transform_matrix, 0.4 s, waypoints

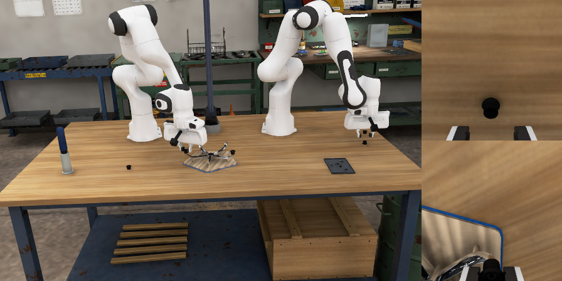R 428 -117 831, 0 0 -100, -45 -90 0, 22. L 280 734 807, 0 0 -100, 0 -100 0, 42. Camera 2078 5 1493, -93 -1 -36, 1 100 -4
right matrix: 0.896 -0.445 -0.002 0.428 -0.445 -0.896 -0.001 -0.117 -0.001 0.001 -1.000 0.831; gripper: 0.022
left matrix: 1.000 0.000 0.001 0.280 0.000 -1.000 -0.003 0.734 0.001 0.003 -1.000 0.807; gripper: 0.042

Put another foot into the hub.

right matrix: 0.896 -0.445 -0.003 0.427 -0.445 -0.896 0.000 -0.116 -0.003 0.001 -1.000 0.828; gripper: 0.000
left matrix: 1.000 0.000 0.002 0.284 0.000 -1.000 -0.003 0.734 0.002 0.003 -1.000 0.793
